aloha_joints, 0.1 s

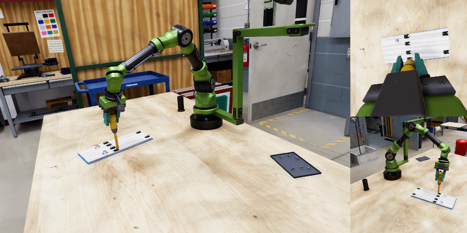R joints -37 35 -32 87 -28 69 69, 484 30 143, 13 -41 -90, -96 -29 0, 33. Camera 621 1013 473, -38 -86 -33, -90 43 -8
[-0.646, 0.618, -0.562, 1.519, -0.484, 1.210, 1.205, 0.36]

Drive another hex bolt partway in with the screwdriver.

[-0.648, 0.621, -0.560, 1.533, -0.476, 1.190, 1.218, 0.00]
